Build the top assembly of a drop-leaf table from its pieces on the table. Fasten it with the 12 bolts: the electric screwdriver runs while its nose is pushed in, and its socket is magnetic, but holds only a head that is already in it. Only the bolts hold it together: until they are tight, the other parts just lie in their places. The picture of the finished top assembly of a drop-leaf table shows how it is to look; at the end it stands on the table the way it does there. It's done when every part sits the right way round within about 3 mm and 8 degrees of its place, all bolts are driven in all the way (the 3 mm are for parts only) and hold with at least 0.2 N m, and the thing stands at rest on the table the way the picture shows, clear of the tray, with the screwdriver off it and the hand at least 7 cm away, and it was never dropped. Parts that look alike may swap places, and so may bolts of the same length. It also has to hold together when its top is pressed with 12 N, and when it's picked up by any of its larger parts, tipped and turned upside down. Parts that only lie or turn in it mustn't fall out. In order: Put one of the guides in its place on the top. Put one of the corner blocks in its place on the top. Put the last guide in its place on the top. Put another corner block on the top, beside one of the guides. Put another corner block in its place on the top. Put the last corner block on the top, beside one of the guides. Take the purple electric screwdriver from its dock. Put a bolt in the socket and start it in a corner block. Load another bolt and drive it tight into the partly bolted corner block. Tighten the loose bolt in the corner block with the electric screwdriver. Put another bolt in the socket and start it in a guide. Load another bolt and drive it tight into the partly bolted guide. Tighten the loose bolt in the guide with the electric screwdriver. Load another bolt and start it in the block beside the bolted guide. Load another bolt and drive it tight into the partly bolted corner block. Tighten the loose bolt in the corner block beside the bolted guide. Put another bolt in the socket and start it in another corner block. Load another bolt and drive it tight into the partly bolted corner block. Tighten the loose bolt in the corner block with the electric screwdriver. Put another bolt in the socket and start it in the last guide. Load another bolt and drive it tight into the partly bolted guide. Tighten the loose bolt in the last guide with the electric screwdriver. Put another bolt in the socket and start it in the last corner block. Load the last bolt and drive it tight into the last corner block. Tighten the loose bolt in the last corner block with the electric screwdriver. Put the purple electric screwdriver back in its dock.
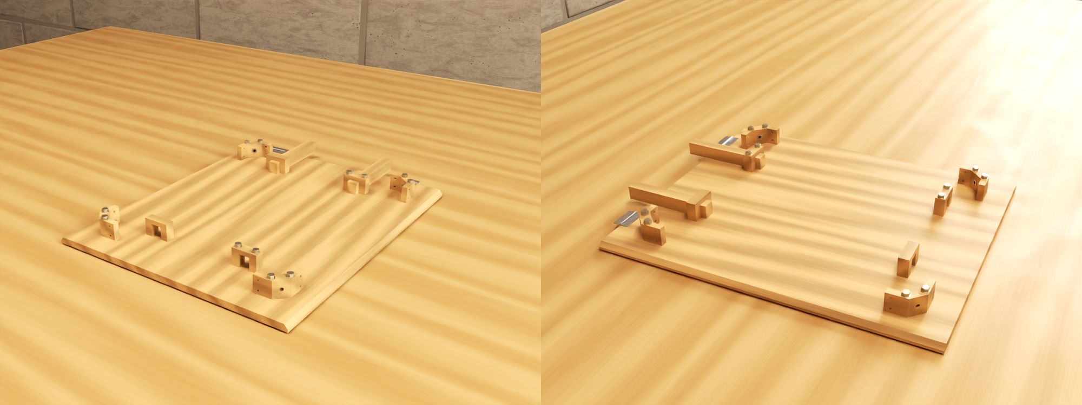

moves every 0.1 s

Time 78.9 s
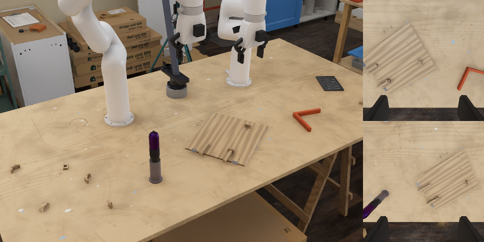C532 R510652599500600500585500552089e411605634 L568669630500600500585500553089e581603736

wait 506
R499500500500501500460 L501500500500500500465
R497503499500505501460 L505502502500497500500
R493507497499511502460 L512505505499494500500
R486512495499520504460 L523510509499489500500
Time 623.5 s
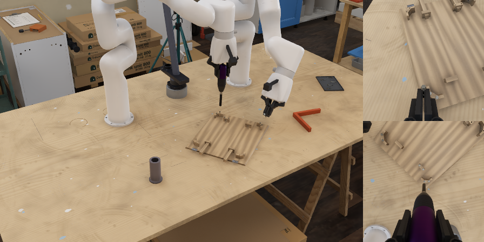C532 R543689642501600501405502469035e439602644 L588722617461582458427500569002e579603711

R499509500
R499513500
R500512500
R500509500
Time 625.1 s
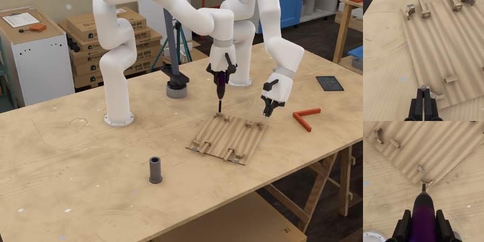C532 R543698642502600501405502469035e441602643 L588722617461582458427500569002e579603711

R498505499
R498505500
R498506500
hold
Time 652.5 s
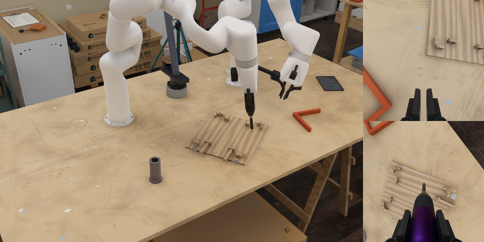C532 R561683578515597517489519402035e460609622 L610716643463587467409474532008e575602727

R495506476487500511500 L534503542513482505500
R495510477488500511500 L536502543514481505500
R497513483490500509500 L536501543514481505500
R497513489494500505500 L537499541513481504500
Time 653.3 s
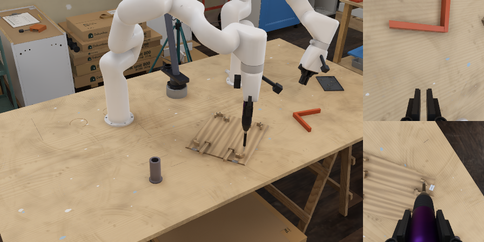C532 R559689569500600501487501401035e467612620 L641716678467593481413463468008e578602727

L537500543513480502500
L538501543513480502500
L538502542512480502500
L536502541512480501500
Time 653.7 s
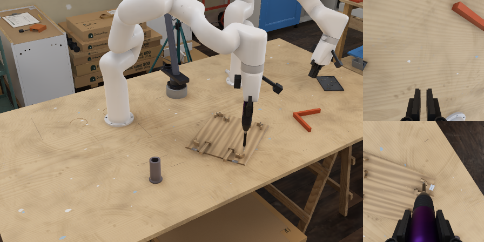C532 R559689569500600501487501401035e467612620 L657717696469594488428468438008e586603724

L536503543512480500500
L535505541512481500500
L535508543512480500500
L535509540512480500500
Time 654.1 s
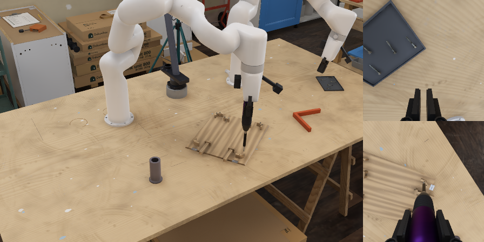C532 R559689569500600501487501401035e467612620 L672719713471596495450481416008e596605720

L534510541511480499500
L534513539511480498500
L532515539510481498500
L527515531508485498500
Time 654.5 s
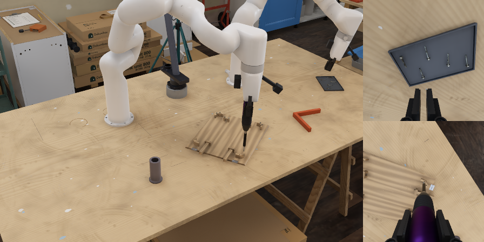C532 R559689569500600501487501401035e467612620 L686725729473596502475495403008e608611716

L519515523506489498500
L511514511503495499500
L504512503
L502506500501500499500
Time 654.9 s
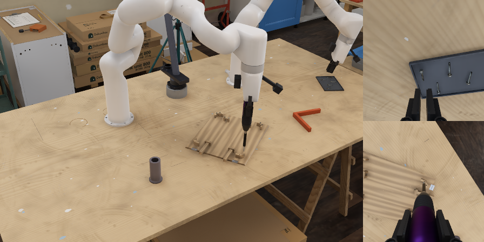C532 R559689569500600501487501401035e467612620 L690730734474596504482499402008e616616714

hold
L499500499500500500500
hold
hold
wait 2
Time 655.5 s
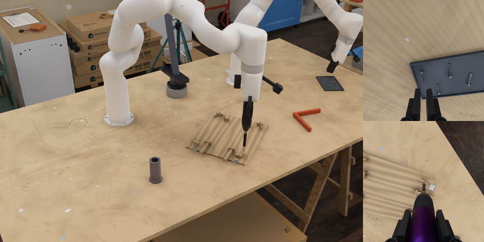C532 R559689569500600501487501401035e467612620 L690730734474597504482500402008e615615714

hold
hold
hold
hold
hold
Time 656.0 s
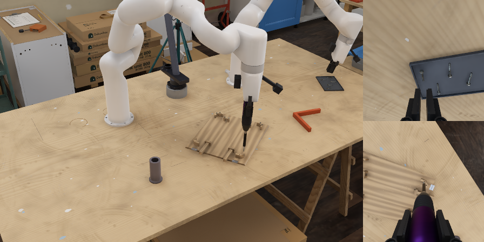C532 R559689569500600501487501401035e467612620 L690730734474597504482500402008e615615714

hold
hold
hold
hold
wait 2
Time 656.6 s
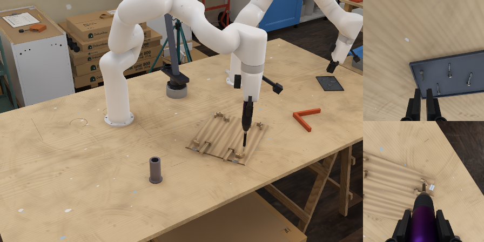C532 R559689569500600501487501401035e467612620 L690730734474597504482500402008e615615714

hold
hold
hold
hold
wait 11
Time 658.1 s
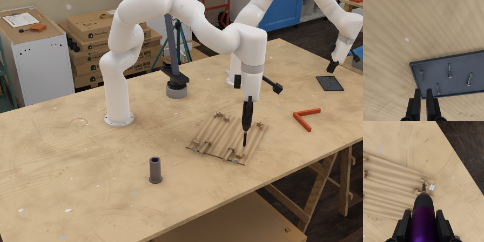C532 R559689569500600501487501401035e467612620 L690730734474597504482500402008e615615714

hold
hold
hold
hold
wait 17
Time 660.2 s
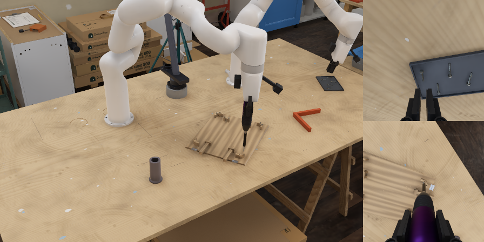C532 R559689569500600501487501401035e467612620 L690730734474597504482500402008e615615714

hold
hold
hold
hold
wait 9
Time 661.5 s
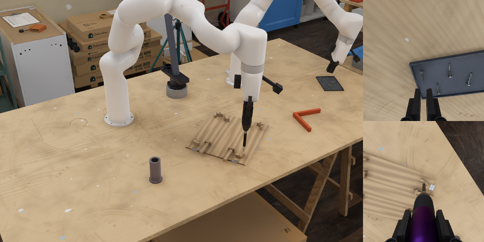C532 R559689569500600501487501401035e467612620 L690730734474597504482500402008e615615714

hold
hold
hold
hold
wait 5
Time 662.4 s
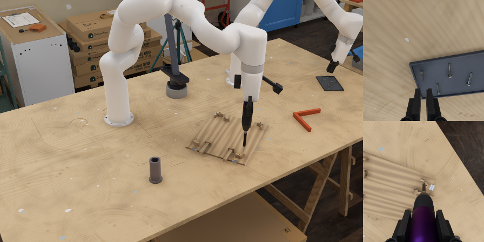C532 R559689569500600501487501401035e467612620 L690730734474597504482500402008e615615714

hold
L500502500500498500500
R499501500 L500506501500494500500
R499503499 L499511501500489500500
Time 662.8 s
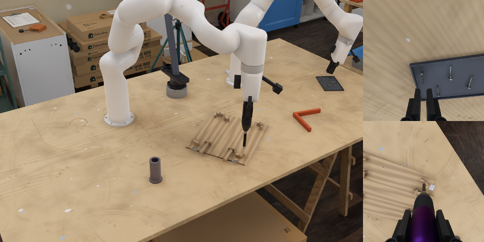C532 R559690569500600501487501401035e467612620 L690732734474597503488500401008e616616714

R499504499 L499513501500486500500
R500502499 L499513500500487500500
R500501500 L499510500500492500500
R500500500 L500506500
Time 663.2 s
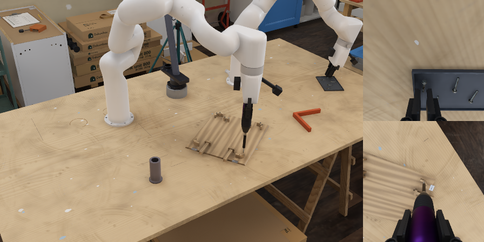C532 R559691569500600501487501401035e467613620 L689736734474597499503500400008e619618714

R500501500
L500502500
R500501499 L500501499
L500502499
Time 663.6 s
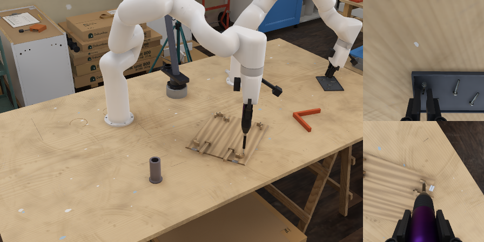C532 R559692568500600501487501401035e467613620 L689737734474597499503500400008e619618714

R499501500 L499502500
L500502500
R500500501 L499502501
R500501500
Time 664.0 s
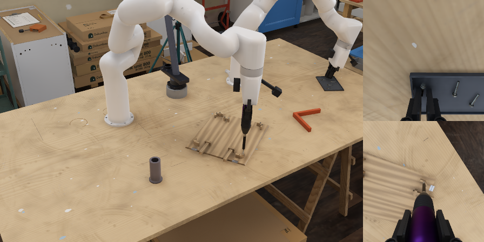C532 R558692569500600501487501401035e467613620 L689738734474597499502499400007e619618713

R500502500 L499501502
hold
hold
L500502501
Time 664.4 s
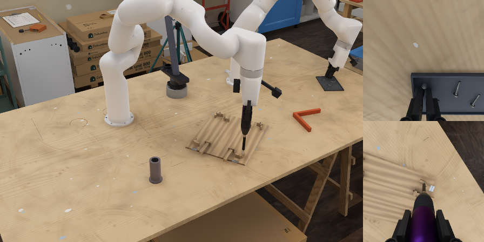C532 R558693569500600501487501401035e467613620 L689738734474597499503499400007e619618714

hold
hold
hold
hold
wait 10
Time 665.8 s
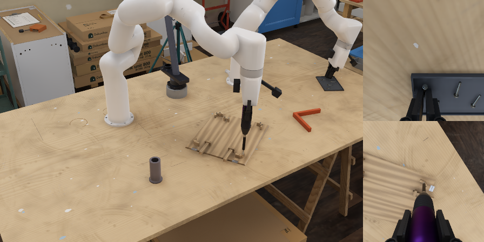C532 R558693569500600501487501401035e467613620 L689738734474597499503499400007e620619714

hold
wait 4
R500500500
R501501500
R501503500
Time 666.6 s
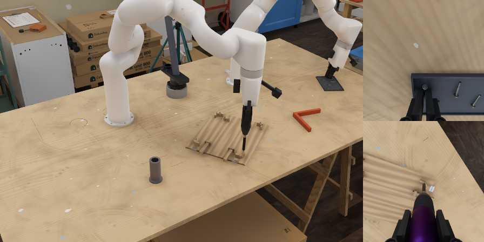C532 R559694568500600501487501401035e467613620 L689738734474597499503499400007e620619714

R501505500
R500504500
R500503500
R500501499
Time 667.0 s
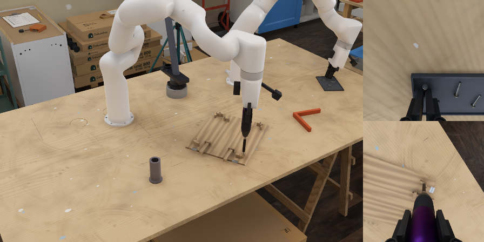C532 R559695568500600501487501401035e468613619 L689738734474597499503499400007e620619714

R499501500
R499501500
R500501500
R501501500
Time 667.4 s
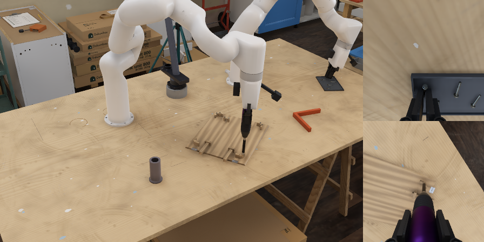C532 R559696568500600501487501401035e468613619 L689738734474597499503499400007e620619714

R501502500
R500504501
R499505501
R499506501
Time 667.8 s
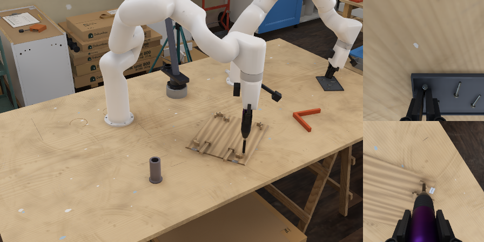C532 R559697568500600501487501401035e468613619 L689738734474597499503499400007e620619714

R499506501
R499507501
hold
hold
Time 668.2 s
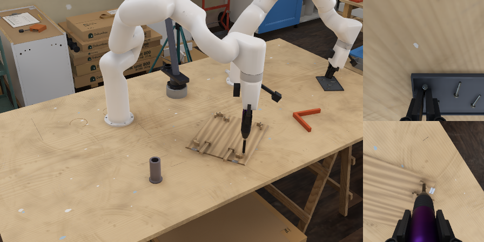C532 R559697568500600501487501401035e468613619 L689738734474597499503499400007e620619714

hold
hold
hold
hold
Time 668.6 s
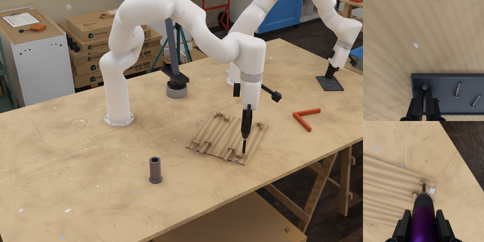C532 R559697568500600501487501401035e468613619 L689738734474597499503499400007e620619714

hold
hold
R498506501
R498505500
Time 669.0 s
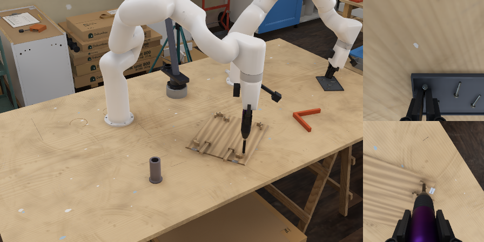C532 R559697569500600501488501401035e468613619 L689738734474597499503499400007e620619714

R498505500
hold
R499505500
R500505500
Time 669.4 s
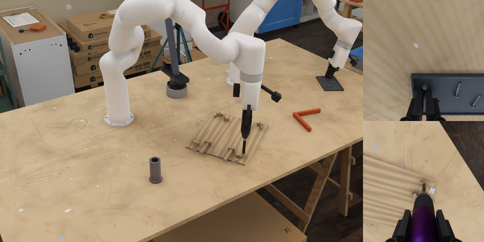C532 R559697568500600501487501401035e468613619 L689738734474597499503499400007e620619714

hold
L500501500500500500495
R499505501
hold
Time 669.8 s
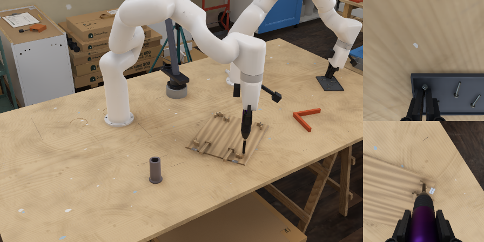C532 R559697568500600501487501401035e468613619 L689738734474597498503499400005e620619714

hold
hold
hold
hold
